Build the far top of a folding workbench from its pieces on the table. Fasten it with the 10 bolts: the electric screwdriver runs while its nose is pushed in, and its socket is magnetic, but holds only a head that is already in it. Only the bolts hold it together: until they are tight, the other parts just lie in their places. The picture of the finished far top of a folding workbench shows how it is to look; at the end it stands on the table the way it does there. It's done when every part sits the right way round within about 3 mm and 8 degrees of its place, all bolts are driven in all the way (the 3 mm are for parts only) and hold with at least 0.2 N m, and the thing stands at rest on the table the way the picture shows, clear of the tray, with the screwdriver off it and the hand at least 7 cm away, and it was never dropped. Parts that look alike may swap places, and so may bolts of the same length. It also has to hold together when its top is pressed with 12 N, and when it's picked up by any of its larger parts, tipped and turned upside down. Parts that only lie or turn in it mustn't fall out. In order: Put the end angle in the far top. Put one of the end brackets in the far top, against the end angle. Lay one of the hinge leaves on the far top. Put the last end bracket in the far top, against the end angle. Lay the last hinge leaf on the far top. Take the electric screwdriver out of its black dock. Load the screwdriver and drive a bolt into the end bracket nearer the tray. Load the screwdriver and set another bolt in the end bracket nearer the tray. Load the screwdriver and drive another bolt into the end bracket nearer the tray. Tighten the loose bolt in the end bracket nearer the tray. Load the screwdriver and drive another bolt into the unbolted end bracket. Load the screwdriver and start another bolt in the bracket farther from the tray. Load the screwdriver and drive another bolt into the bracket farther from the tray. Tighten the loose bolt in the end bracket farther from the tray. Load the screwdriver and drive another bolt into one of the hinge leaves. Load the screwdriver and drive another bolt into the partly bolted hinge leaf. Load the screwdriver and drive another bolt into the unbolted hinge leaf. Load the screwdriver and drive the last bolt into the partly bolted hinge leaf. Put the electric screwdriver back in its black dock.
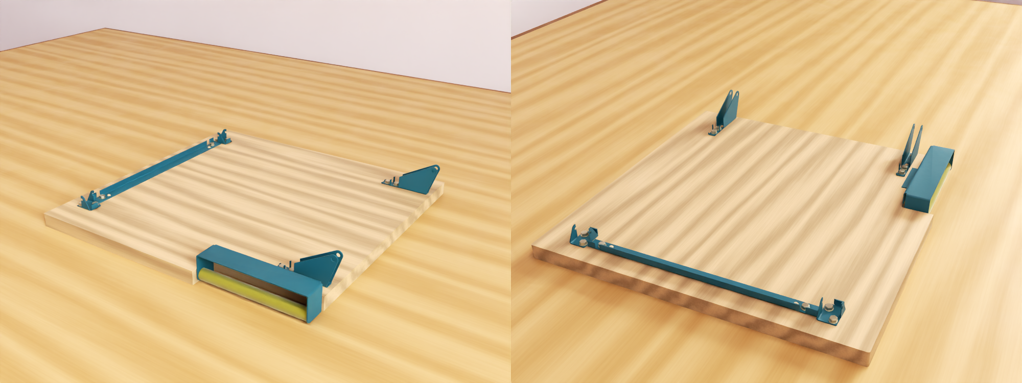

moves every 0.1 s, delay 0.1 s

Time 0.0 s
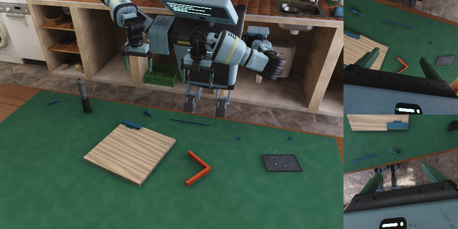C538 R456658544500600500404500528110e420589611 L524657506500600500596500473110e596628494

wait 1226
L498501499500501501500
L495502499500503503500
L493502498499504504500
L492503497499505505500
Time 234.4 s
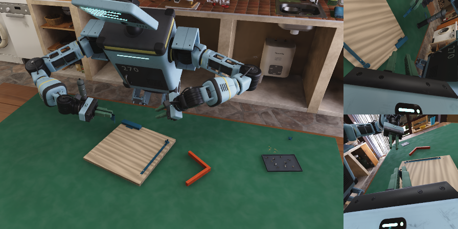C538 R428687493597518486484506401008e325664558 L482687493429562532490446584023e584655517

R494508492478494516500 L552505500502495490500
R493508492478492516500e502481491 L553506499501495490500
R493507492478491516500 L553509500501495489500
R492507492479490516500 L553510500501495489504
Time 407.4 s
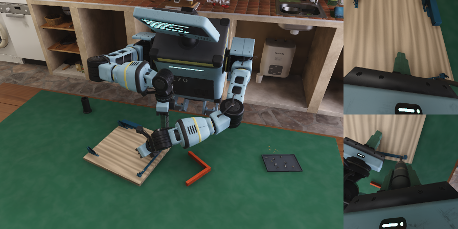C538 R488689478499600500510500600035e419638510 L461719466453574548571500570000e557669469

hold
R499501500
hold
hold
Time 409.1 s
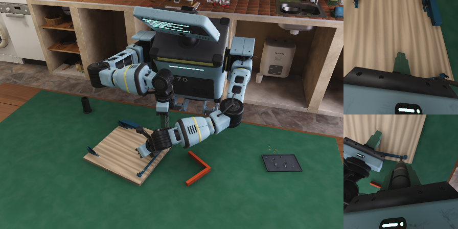C538 R488689478500600500510500600035e419645509 L461719466453574548571500570000e557669470

R500503500
hold
R499503500
R499504499
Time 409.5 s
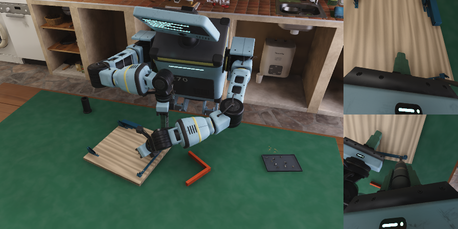C538 R488689478499600500510500600035e419645509 L461719466453574548571500570000e557669470

hold
R500503500
R500503500
hold
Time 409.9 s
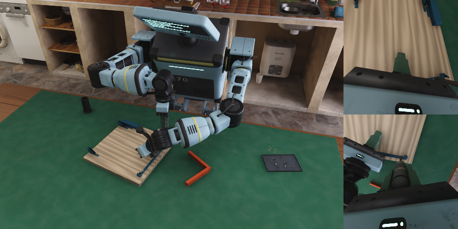C538 R488689478500600500510500600035e419645509 L461719466453574548571500570000e557669470

hold
R499504500
hold
hold
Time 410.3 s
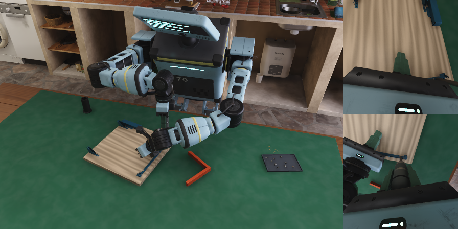C538 R488690478500600500510500600035e419645509 L461719466453574548571500570000e557669470

hold
hold
hold
R500504499
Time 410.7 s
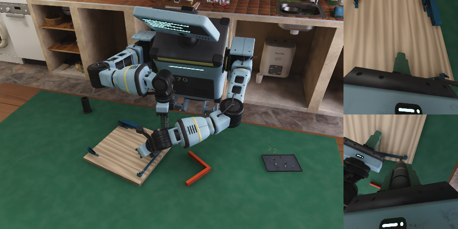C538 R488690478500600500510500600035e418645509 L461719466453574548571500570000e557669470

hold
hold
hold
hold
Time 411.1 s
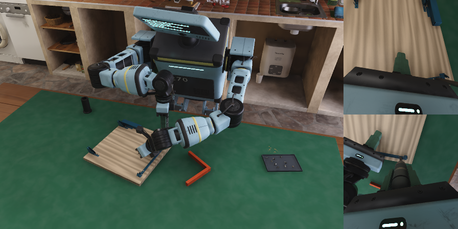C538 R488690478499600500510500600035e419645509 L461719466453574548571500570000e557669470

hold
R499504500
hold
hold
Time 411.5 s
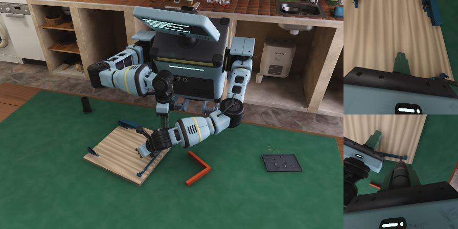C538 R488690478500600500510500600035e419646509 L461719466453574548571500570000e557669470

hold
hold
hold
hold
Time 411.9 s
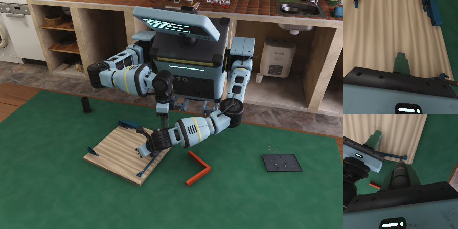C538 R488690478500600500509500600035e418646509 L461719466453574548571500570000e557669470

hold
hold
Re505533496
hold
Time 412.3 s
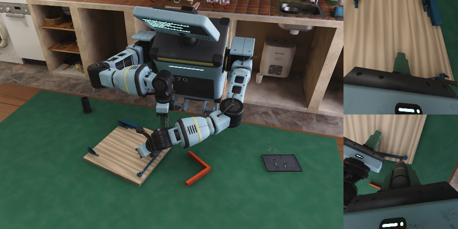C538 R488690478500600500509500600035e418646509 L461719466453574548571500570000e557669470

hold
hold
R500501499e499496501
R500498499e499490501
